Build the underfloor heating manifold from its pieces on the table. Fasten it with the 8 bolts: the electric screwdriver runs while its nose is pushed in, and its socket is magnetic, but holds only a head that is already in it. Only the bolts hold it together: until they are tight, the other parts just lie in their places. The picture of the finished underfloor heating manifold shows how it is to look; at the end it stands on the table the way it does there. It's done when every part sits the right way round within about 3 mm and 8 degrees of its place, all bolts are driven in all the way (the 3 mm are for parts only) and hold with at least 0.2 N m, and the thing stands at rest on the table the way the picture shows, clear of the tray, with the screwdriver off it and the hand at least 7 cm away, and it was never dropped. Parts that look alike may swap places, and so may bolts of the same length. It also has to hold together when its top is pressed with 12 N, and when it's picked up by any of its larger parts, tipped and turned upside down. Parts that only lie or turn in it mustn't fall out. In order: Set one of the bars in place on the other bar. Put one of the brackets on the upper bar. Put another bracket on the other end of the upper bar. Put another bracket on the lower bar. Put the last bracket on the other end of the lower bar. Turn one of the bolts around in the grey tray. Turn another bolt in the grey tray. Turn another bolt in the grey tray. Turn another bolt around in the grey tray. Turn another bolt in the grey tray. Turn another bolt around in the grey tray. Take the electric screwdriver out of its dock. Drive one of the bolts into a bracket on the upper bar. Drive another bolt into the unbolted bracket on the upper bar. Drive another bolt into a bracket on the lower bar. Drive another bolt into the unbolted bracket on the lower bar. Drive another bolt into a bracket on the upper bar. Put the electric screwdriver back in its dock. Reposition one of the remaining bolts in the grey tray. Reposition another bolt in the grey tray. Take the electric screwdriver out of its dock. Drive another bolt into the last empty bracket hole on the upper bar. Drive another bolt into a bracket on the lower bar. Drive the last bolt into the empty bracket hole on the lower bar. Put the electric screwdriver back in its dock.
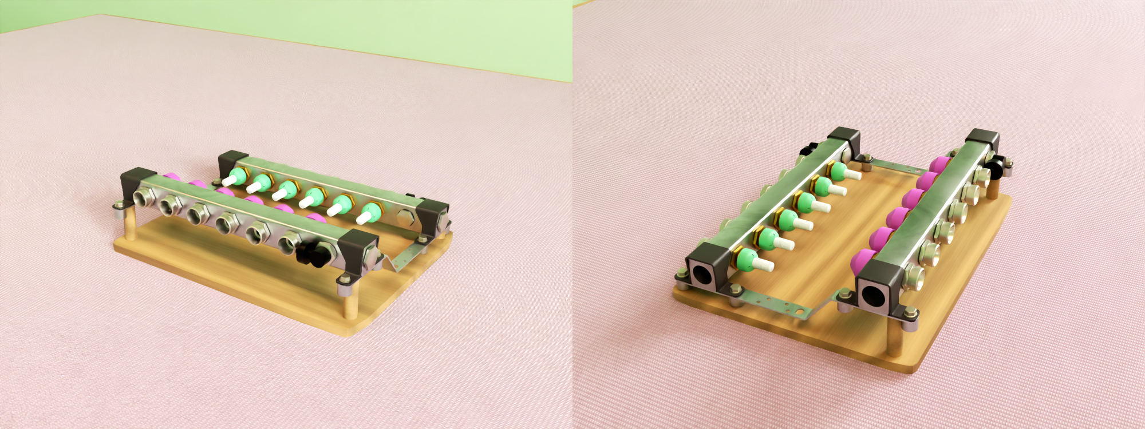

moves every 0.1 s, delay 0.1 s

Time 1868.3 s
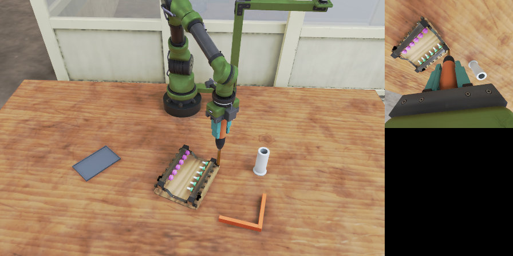C542 R525678439500600500580500560032e488594502

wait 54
R500501500
R500502499
R500503499
R500504500
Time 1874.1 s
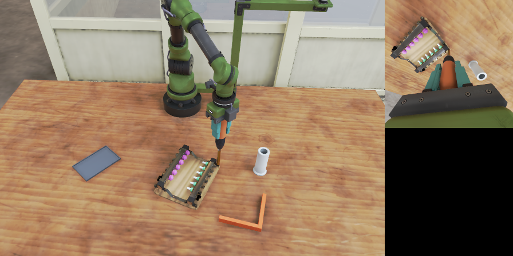C542 R525678439499600500580500560032e488594502

R500504500
R500504500
hold
hold
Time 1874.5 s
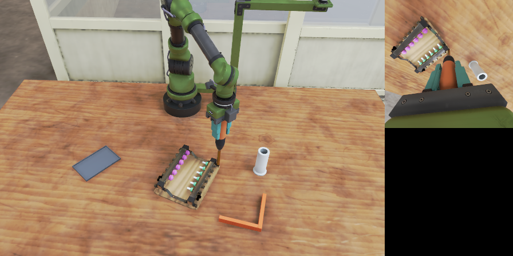C542 R525678439499600500580500560032e488594501

hold
hold
hold
hold
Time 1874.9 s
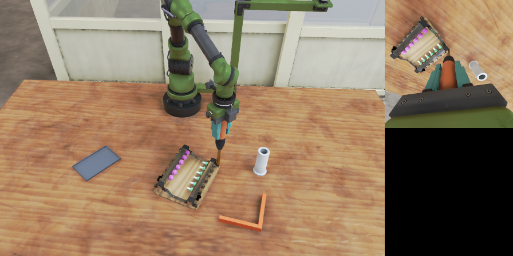C542 R525678439499600500580500560032e488594501

hold
hold
hold
hold
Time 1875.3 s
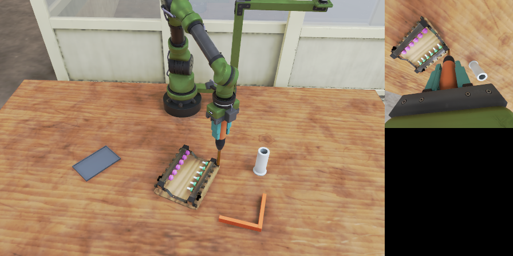C542 R525678439499600500580500560032e488594501

hold
hold
hold
hold
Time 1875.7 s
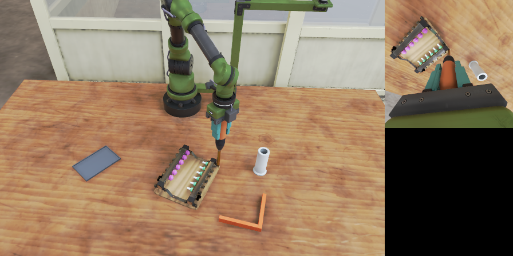C542 R525678439499600500580500560032e488594501

hold
hold
hold
hold
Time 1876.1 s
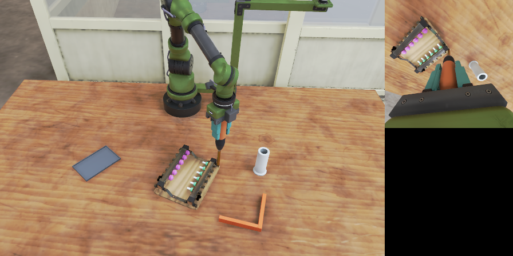C542 R525679439499600500580500560032e488594501

hold
hold
R500503500
R500503501
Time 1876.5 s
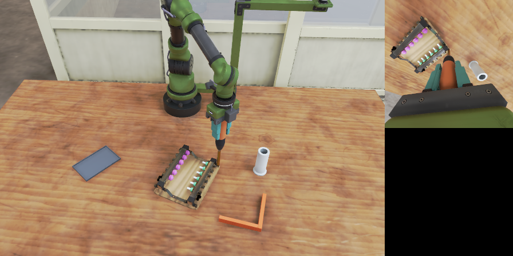C542 R525679439499600500580500560032e488594501

R499503501
hold
hold
R500504500
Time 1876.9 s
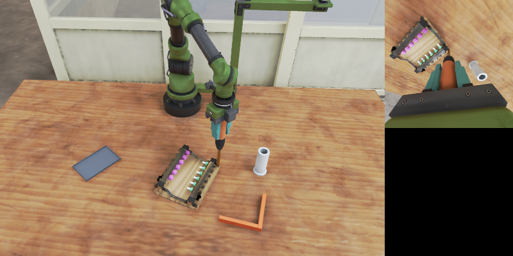C542 R525679439500600500580500560032e488594502

hold
hold
R500503500
hold
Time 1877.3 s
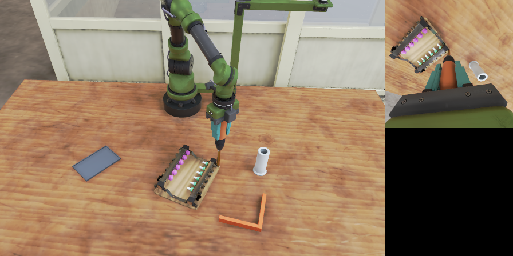C542 R525679439499600500580500560032e488594502

hold
R501503500
hold
R500503500
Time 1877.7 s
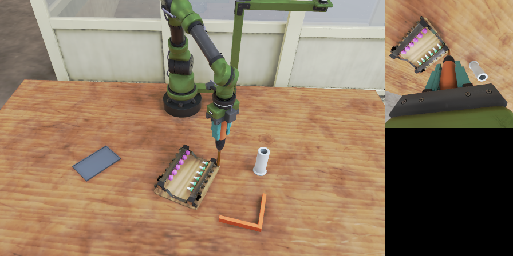C542 R525679439499600500580501560032e488594501

hold
hold
R500503500
hold
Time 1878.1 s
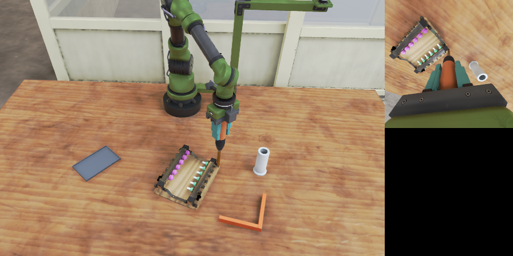C542 R525679439499600500580501560032e488594501

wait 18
R500499500500499499500
R500492500500497499500
R500491500500497499500
R500493499
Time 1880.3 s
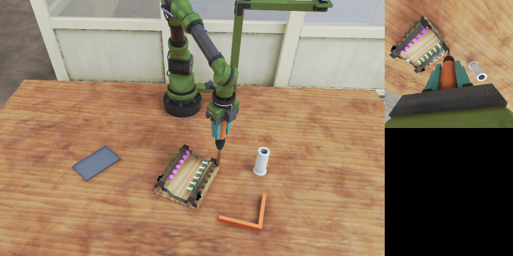C542 R525677439500600500578500563032e488593502

R500497499
hold
hold
hold
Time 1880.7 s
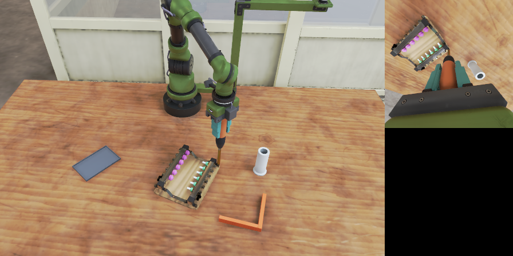C542 R525676439500600500578500563032e488594502

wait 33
R500498500
R500494501
R499489501
R500484500
R500483500
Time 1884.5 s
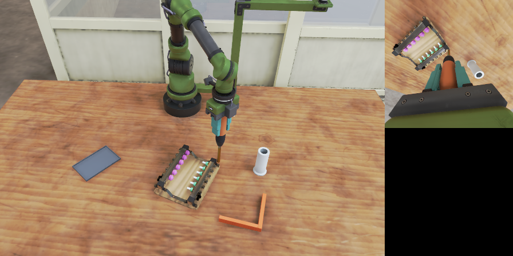C542 R525671439500600500578500563032e488593504

R501487500
R500492500
R500496500
hold
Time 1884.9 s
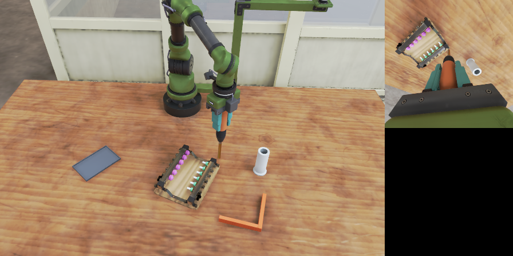C542 R525669439500600500578500563032e489592505

hold
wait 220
R501497500
R501492500
R505486500499503500500
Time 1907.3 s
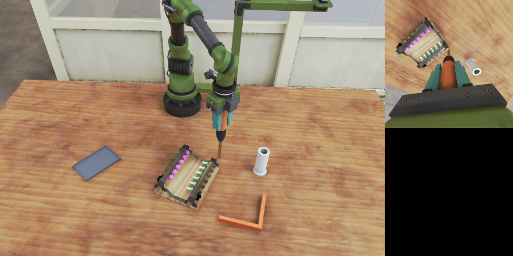C542 R525667439500600500578500563032e489592505

R513478499499508500500
R524474498500514500500
R534474496500519500500
R541476496500523500500
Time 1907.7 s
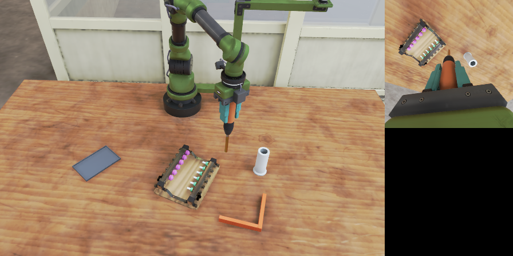C542 R535658438500600500588500547032e492593503

R544479496500525500500
R544484496500524500500
R543490496499523499500
R538496496499521499500
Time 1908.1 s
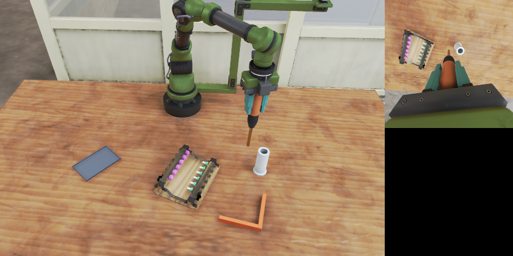C542 R555651436500600500600500509032e501598493

R530502497500517499500
R519507498500511500500
R509508499499505500500
R502506500
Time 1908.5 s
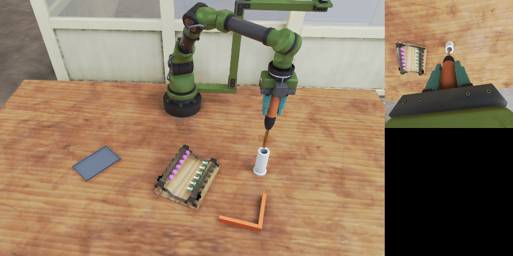C542 R562653435500600499600500495032e507602489

hold
R500499500
hold
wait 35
R500503500
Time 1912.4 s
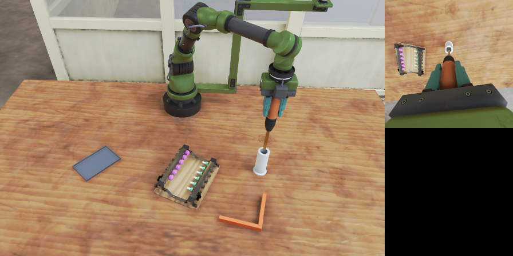C542 R562654436500600499600500495032e506602489

R500509501
R500518501
R499527500e494502494
R498532499
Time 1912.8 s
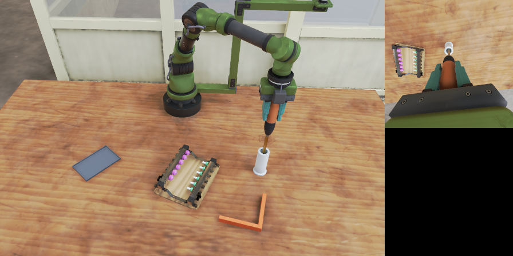C542 R562663436500600499600500495032e505602488

R499532499
R501529499
R501526499501501500500
R501521499
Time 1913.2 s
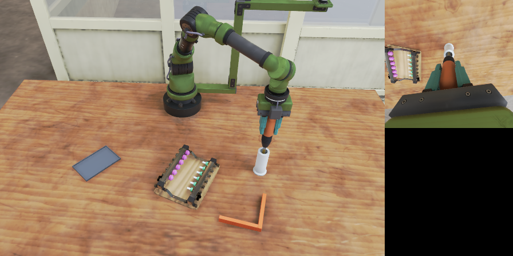C542 R562675435500600500600500494032e504604485

R500515500
R500509500
R500505500
R500503500
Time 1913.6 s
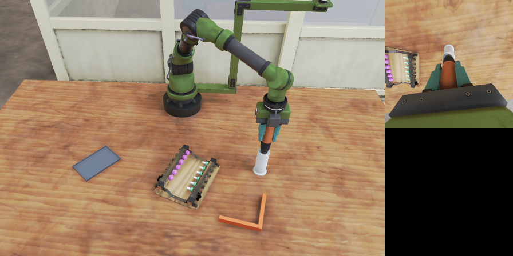C542 R562680435500600500600500494032e505605484

R500502500
R500502500
hold
R500501500499500500524
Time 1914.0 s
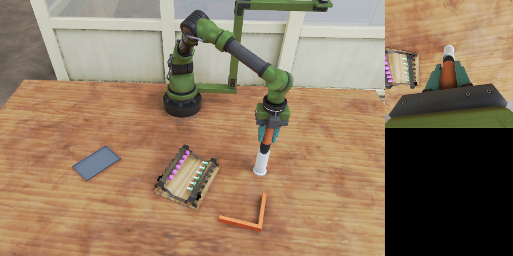C542 R562681435500600500600500494032e505605484

hold
hold
hold
R500500500
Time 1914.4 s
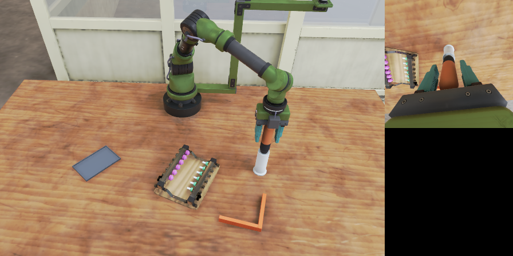C542 R562681435500600499600500494056e505605484

hold
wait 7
R500499500
R500495500
R500489500
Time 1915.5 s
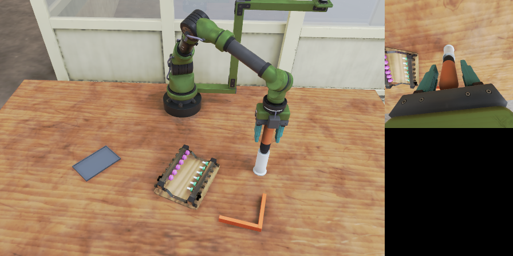C542 R562680435500600499600500494056e505605484

R501479499
R501469499
R499462500
R497459500
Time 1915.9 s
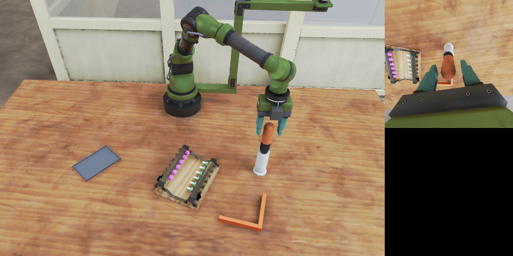C542 R562668435500600499600500494056e505603487

R499463500
R501470500
R502480500
R501488500
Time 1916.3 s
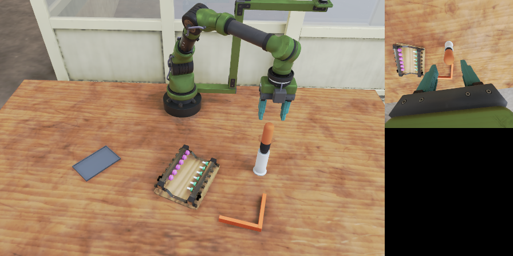C542 R563655435500600499600500494056e506602489

R500495500
hold
hold
hold
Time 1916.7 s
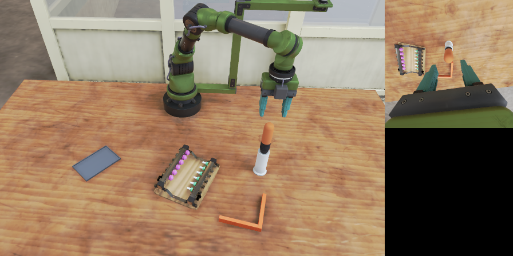C542 R563653435500600499600500494056e507602489

hold
hold
hold
hold
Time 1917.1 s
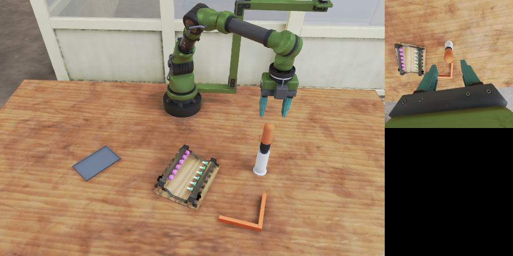C542 R563653435500600499600500494056e507602489

hold
hold
hold
hold
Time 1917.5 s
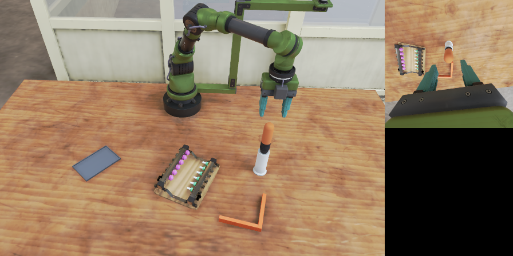C542 R563653435500600499600500494056e507602489

done
